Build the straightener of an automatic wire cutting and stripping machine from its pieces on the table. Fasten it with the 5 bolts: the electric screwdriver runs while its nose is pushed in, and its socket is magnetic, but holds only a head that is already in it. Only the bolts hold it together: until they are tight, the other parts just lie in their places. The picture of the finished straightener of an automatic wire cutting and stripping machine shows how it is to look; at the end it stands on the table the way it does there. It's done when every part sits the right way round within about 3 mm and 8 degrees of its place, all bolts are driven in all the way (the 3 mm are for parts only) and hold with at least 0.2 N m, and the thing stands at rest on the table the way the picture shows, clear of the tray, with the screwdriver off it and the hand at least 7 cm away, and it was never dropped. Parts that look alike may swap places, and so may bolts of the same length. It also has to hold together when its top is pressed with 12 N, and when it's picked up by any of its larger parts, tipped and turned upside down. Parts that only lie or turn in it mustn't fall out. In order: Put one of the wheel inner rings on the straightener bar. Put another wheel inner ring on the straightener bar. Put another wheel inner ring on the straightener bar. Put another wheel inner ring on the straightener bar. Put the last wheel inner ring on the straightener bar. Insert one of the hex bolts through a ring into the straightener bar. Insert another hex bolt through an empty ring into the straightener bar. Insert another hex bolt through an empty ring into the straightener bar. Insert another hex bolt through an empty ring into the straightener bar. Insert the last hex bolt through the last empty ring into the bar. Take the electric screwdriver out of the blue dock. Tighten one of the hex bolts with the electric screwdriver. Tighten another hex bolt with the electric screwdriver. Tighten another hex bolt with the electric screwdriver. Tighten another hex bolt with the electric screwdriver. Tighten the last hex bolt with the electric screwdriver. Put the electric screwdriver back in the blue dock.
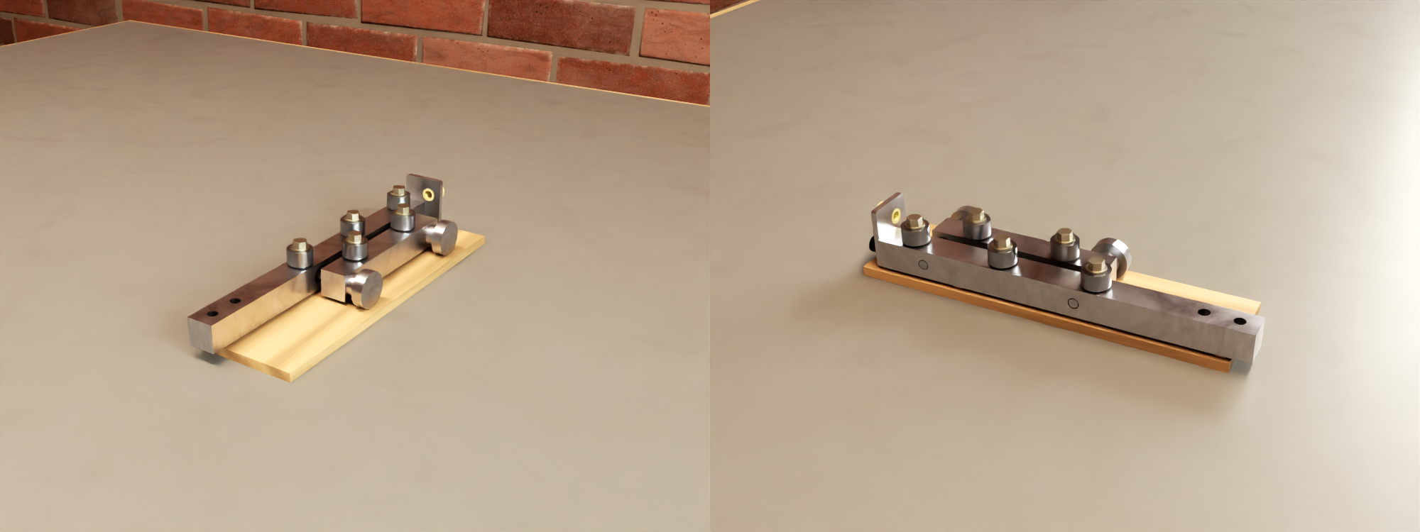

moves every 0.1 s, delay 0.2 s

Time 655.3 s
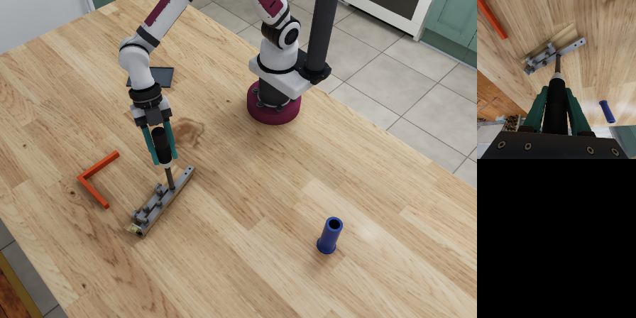C554 R455692390517591462591500541034

R500504500
hold
R500504500
hold
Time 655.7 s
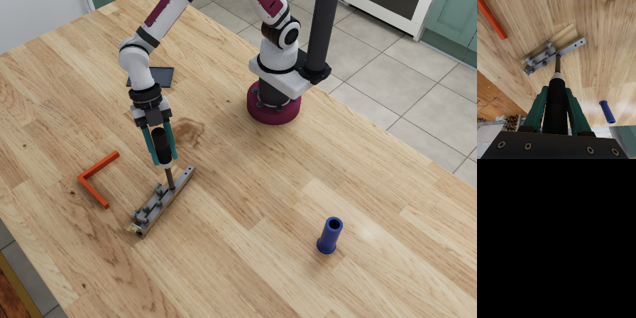C554 R455692390517591462591500541034

R500505500
hold
hold
R500505500
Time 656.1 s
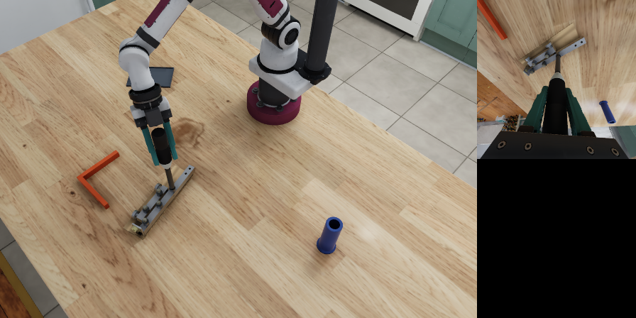C554 R455693390517591462591500540034

hold
R500505500
hold
R501506500
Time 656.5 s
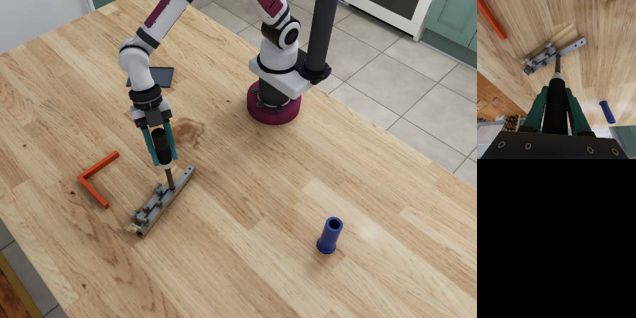C554 R455693390517591462591500540034

hold
R500506500
hold
R500506500
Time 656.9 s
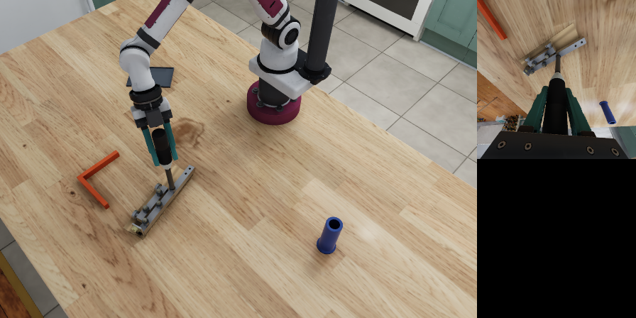C554 R455693390517591462591500540034

hold
hold
hold
hold
